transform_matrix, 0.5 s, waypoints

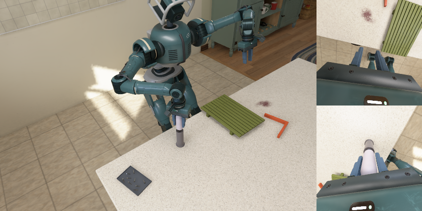R 496 -315 157, 0 0 -100, -87 -50 0, 35. L 422 265 262, 17 0 -99, -1 -100 0, 36. Base. Camera 1194 -842 1010, -66 40 -64, 57 82 -9
right matrix: 0.498 -0.867 -0.001 0.496 -0.867 -0.498 0.002 -0.315 -0.002 -0.001 -1.000 0.157; gripper: 0.035
left matrix: 0.985 -0.006 0.170 0.422 -0.007 -1.000 0.002 0.265 0.170 -0.004 -0.986 0.262; gripper: 0.036
base: 0.000 0.000 0.000

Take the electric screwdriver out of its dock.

right matrix: 0.499 -0.867 -0.001 0.496 -0.867 -0.499 0.003 -0.314 -0.003 -0.001 -1.000 0.169; gripper: 0.000
